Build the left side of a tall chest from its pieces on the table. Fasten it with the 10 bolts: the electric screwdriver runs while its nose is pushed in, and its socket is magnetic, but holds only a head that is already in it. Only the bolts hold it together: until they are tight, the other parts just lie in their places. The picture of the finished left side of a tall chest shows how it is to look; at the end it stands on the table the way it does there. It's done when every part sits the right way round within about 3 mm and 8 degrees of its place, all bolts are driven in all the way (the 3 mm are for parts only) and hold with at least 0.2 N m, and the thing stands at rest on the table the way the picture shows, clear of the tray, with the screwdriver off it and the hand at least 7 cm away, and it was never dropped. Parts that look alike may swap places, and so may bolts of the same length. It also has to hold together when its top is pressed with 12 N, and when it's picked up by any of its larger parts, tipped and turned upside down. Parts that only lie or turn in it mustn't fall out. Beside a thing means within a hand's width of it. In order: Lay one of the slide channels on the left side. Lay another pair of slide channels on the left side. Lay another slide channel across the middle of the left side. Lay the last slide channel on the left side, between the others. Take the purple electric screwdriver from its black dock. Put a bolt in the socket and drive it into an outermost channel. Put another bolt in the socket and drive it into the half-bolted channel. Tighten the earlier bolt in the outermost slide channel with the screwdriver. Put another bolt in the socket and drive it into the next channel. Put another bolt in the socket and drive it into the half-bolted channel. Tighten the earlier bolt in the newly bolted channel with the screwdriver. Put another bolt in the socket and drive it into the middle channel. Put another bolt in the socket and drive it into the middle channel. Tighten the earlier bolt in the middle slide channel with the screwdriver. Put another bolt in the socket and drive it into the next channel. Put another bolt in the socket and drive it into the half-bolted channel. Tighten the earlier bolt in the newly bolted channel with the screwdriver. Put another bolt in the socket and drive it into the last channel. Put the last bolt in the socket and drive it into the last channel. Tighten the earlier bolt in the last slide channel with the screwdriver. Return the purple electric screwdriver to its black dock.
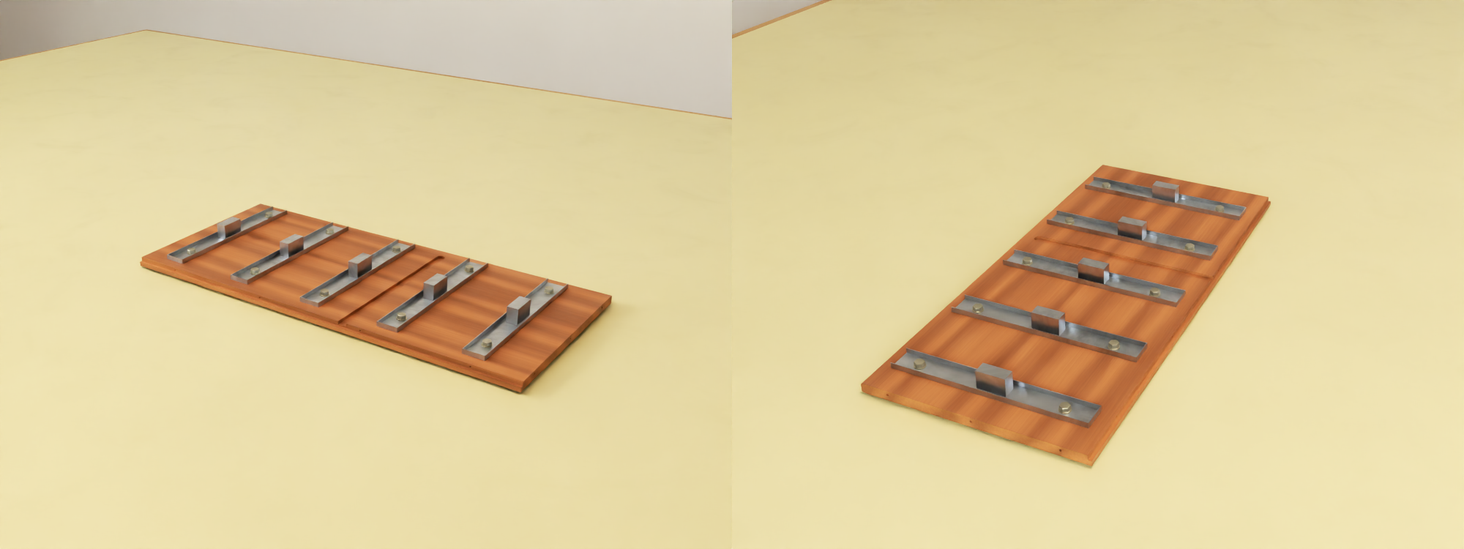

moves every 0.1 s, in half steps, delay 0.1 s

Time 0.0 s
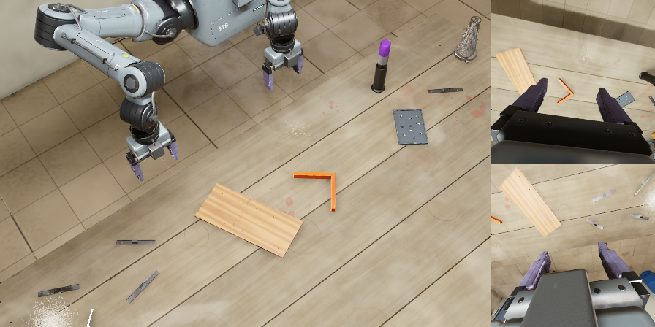C555 R420804464500600500421500438094e369728516 L503814548499600500580501560094e556716596

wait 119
R500492500 L500492500
R500478500e500478500 L500478500e500478500
R500464500e498462499 L500464500e501460498
R501454498e499450498 L501454498e501450496
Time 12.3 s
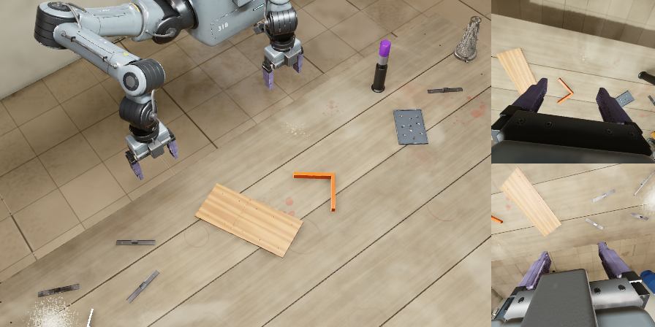C555 R421799464500600500421500438094e369724516 L503809548499600500580501560094e556712597

R500448500e499444498 L500448500e501444496
R500440500e499438498 L500440500e501438496
R500438500e497434497 L500438500e502432494
R500440500e494434494 L500440500e503432490
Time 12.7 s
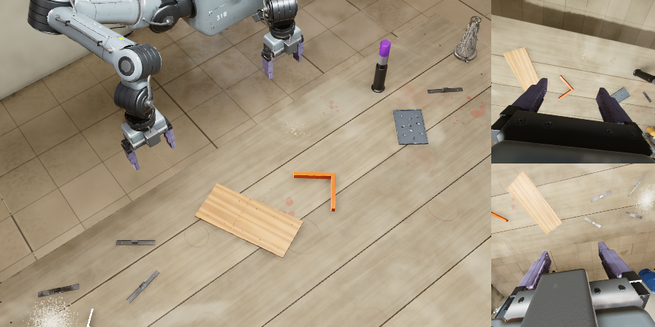C555 R421786464500600500421500438094e370711517 L503796548499600500580501560094e555700598

R500448500e493440489 L500448500e507436485
R500456500e489446488 L500458500e507442483
R500470500e490458486 L502470501e508452481
R500486500e489474488 L502484501e507470483
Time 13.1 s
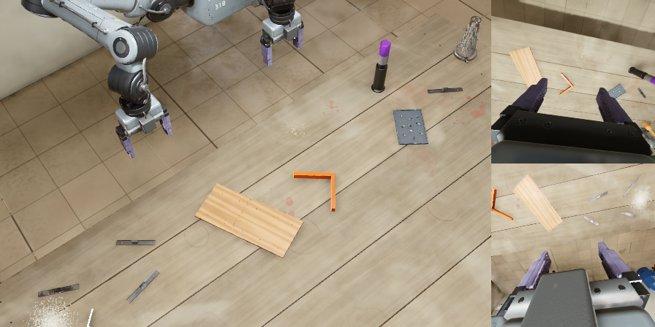C555 R420776464500600500421500438094e370702517 L503787548499600500580501560094e555690598

L500496500
hold
hold
hold
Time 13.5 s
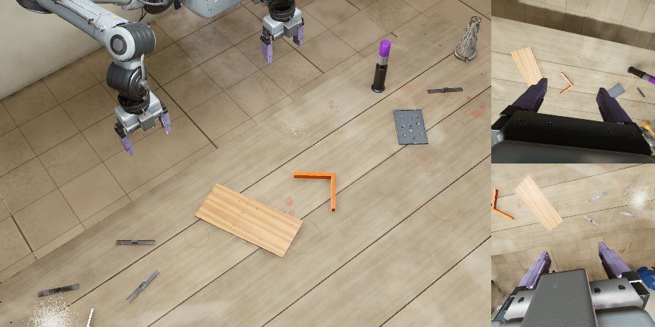C555 R420776464500600500421500438094e369700516 L503786548499600500580501560094e556689597

L500498500
hold
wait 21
R498500499
R493504496500498500500
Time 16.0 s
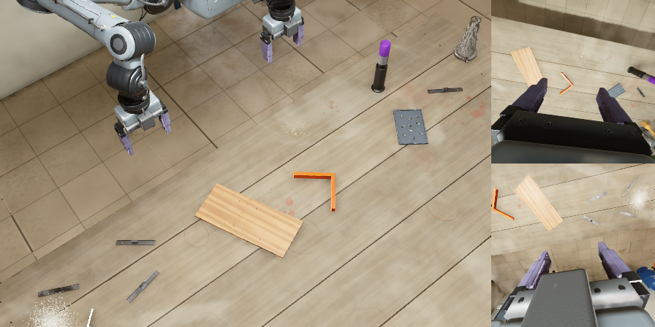C555 R420775464500600500421500438094e369700516 L503786548499600500580501560094e556689597

R486508492499494498500
R480514490499492496500
R473518486499490496500e482510505
R467524484499486496500
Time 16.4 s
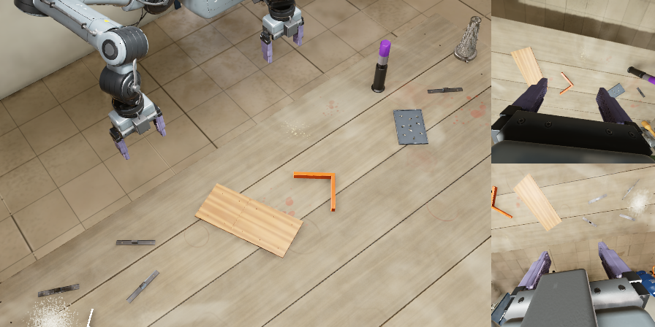C555 R415779461503600500426502433094e366703517 L503786548499600500580501560094e556688597

R462530480497484495500e475520507
R456540480498482493500
R453546482498478493500e470532508
R451554481498476493500
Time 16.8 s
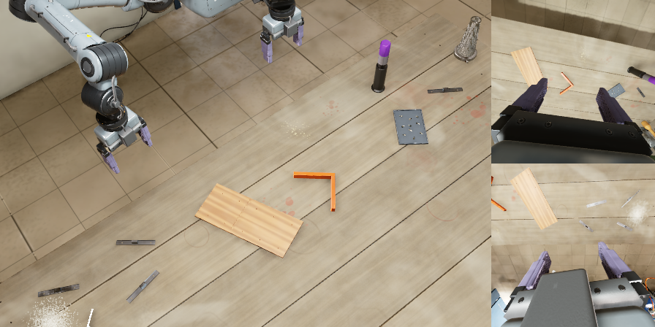C555 R406787457508600499436504424094e360709518 L503786548499600500580501560094e556688596

R451562483496472493500
R452572485495470494500
R457580491495468494500e476548503
R461586492495464494500e477554501
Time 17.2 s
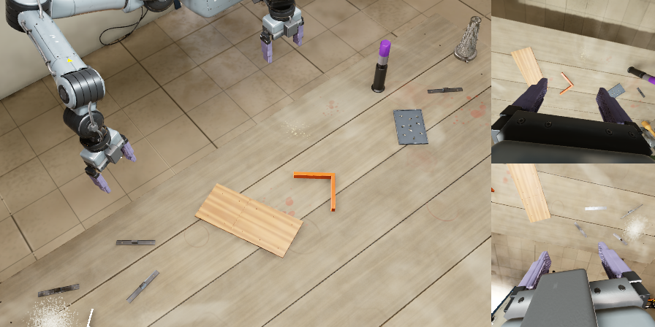C555 R396803454513599499455505411094e354719519 L503786548499600500580501560094e556688596

R468592496495460496500e482556499
R473596500495458496500e487556496
R480600504494456498500e492556493
R486602506494452498500e497554491
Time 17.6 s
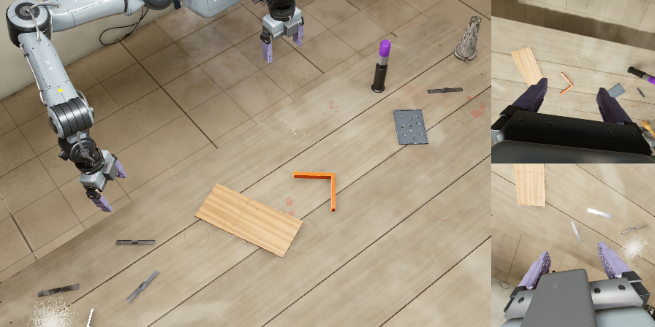C555 R390825454516599501487503401094e351732518 L503786548499600500580501560094e556688596

R493600508494450500500e502552488
R497596510493450502500
R503592511493448502500e511546485
R503588511495448503500
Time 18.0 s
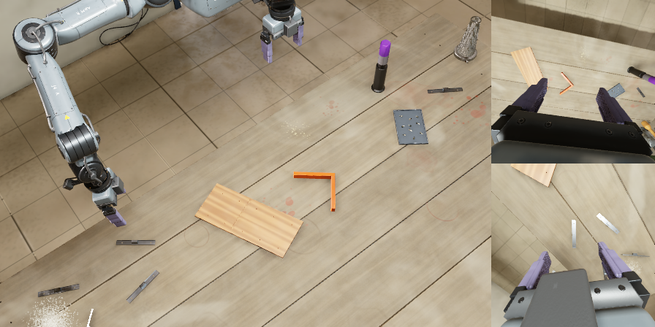C555 R390847456515599503526499404094e352743515 L503786548499600500580501560094e556688596

R507580511494448505500
R508570507492448506500e518530481
R507564504492450506500
R506556500494452506500e523522480
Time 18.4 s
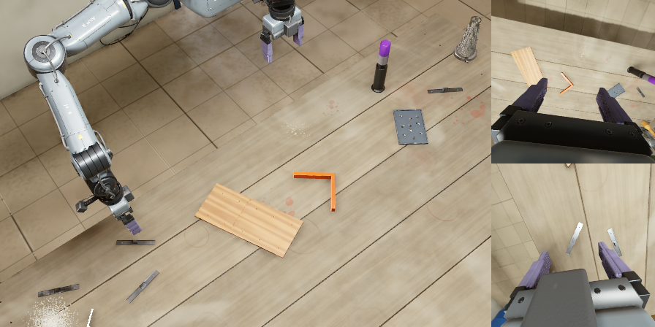C555 R392865458509599504565497424094e356752511 L503786548499600500580501560094e556687596

R505550504496456507500
R506540495494456506500e520514481
R503536497494462506500
R499526496494468506500
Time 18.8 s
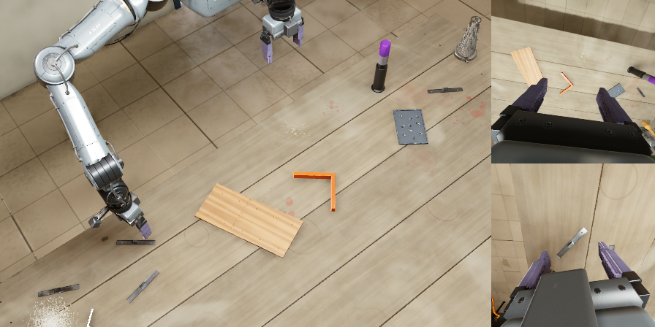C555 R393872457504600502584497446094e361756507 L503786548499600500580501560094e556688596

R496522499498474508500e516504488
R499516496498480506500
R502508494497486503500
R498506499499492502500
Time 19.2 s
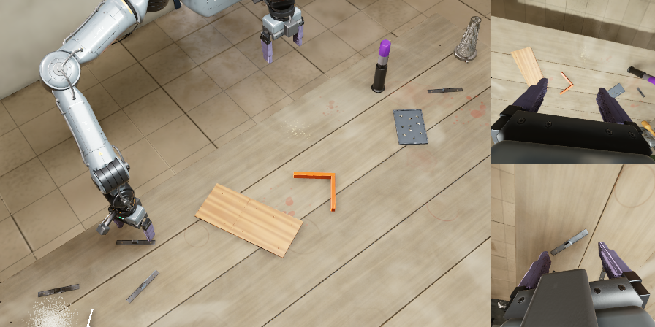C555 R393876457500600500592500461094e364757505 L503786548499600500580501560094e556688596

R498502499500496500500
hold
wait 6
R500500500500500500460
R500500500500494500460
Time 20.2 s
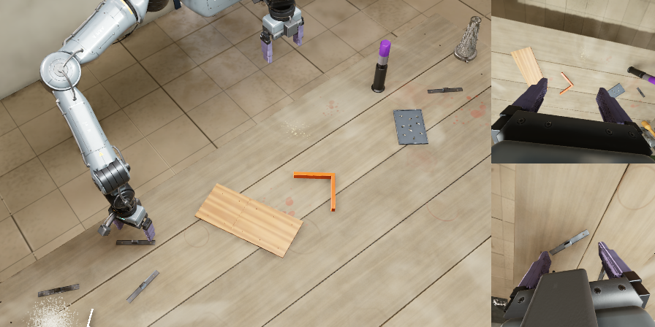C555 R393876456500600500593500462094e364757505 L503786548499600500580501560094e556688596

R500502500500484500460
R500502500500464500500
R500502500500442500500
R500502500500426500462
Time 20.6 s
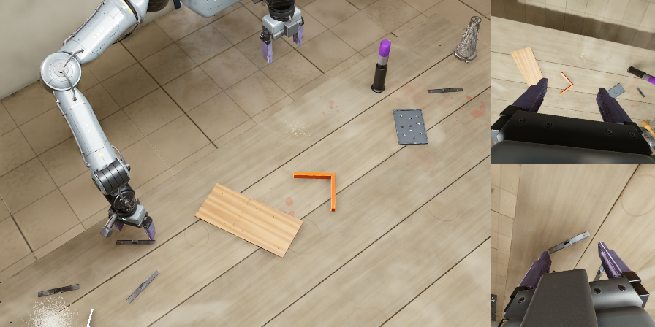C555 R393877457500600500599500483079e364757505 L503786548499600500580501560094e556688596

R500502500500416500500
R502502501500408500500e504494495
R502502499500406500500
R501502498500408500500
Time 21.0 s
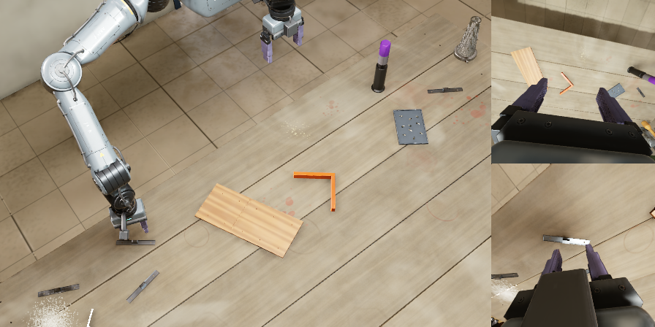C555 R393877457499600500588500548048e365756504 L503786548499600500580501560094e556688596

R498504501500408500500
R500504500500410500500
R502504501500414500500
R500510500500428500500
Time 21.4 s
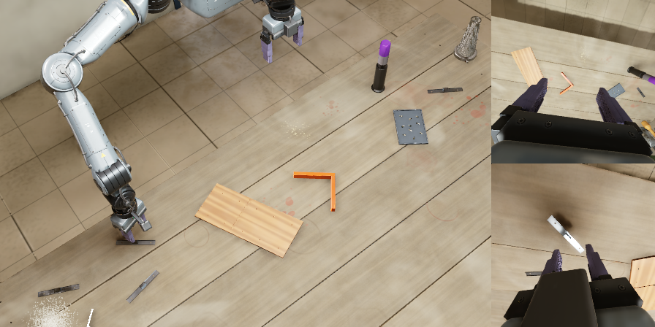C555 R392878457499600500536500593048e365756503 L503786548499600500580501560094e556688596

R500522500500448500500
R500528500500468500500
R499528502500486500500
R500520500
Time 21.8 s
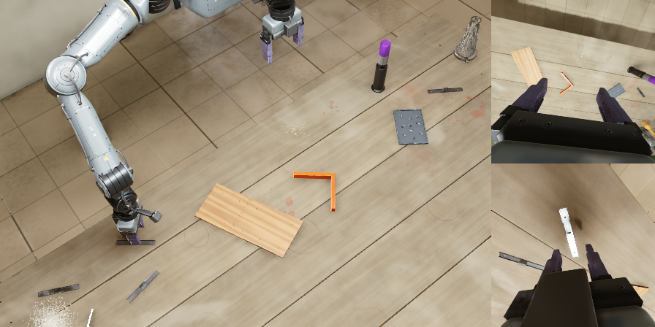C555 R392883458499600500502500600048e368759502 L503786548499600500580501560094e556688596

R500508500
hold
hold
hold
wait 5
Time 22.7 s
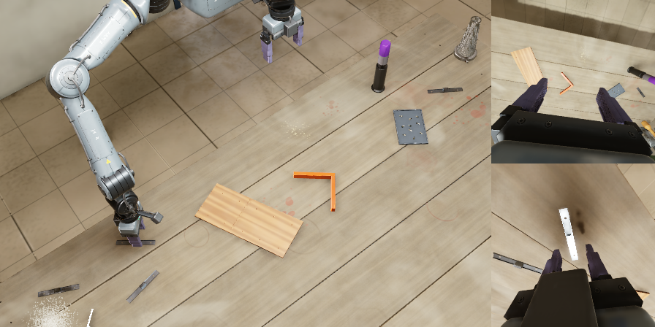C555 R392885458499600500502500600048e368759502 L503786548499600500580501560094e556688596

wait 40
R500500500500500500476
R494504500
R488508498500498500500
R482516497
R480526496
R486528498
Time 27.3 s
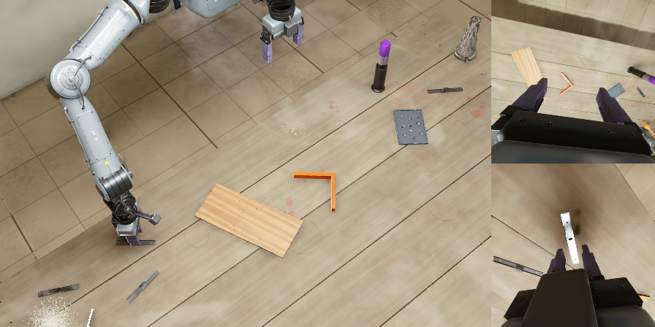C555 R389887457499600500501500600024e369761501 L503786548499600500580501560094e556688596

R494522500e512508493
R498514499
hold
hold
